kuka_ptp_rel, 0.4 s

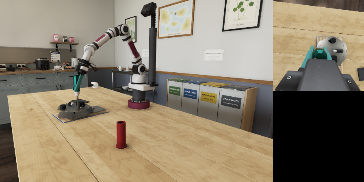R joints -1 22 104 -9 35 -9, 484 4 194, 40 0 -92, 1 -100 0, 31. Camera 809 1027 377, -60 -78 -19, -80 61 1

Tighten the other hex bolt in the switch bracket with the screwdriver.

GRIP(0.2)
